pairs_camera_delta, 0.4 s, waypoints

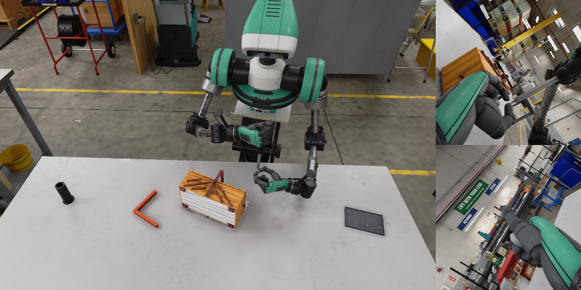R 207 -78 1034, 89 -43 12, 37 56 -74, 0, tips 68 95 79, 22 34 72, 5 30 62, -11 28 59, -28 37 69. L 155 101 1176, -71 -60 35, 68 -49 54, 0, tips 18 -37 105, 19 -57 107, 7 -45 63, -10 -43 56, -22 -42 51. Base. Camera 1053, -1 -73 -69

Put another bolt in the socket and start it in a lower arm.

R: position x=+0 y=-1 z=-1 rotation rx=-0.1 ry=-0.2 rz=+0.2 thumb thumb_x=-3 thumb_y=+1 thumb_z=+0 index index_x=+1 index_y=+2 index_z=-8 middle middle_x=+0 middle_y=+3 middle_z=-4 ring ring_x=+0 ring_y=+1 ring_z=-6 little little_x=+0 little_y=+0 little_z=-5 | L: position x=+1 y=+1 z=+0 grip=+4 thumb thumb_x=+0 thumb_y=+4 thumb_z=+1 index index_x=-1 index_y=-3 index_z=+1 middle middle_x=+0 middle_y=+1 middle_z=+10 ring ring_x=+0 ring_y=+2 ring_z=+8 little little_x=+1 little_y=+2 little_z=+6 | base forward=+0 left=+0 turn_left=+0.0
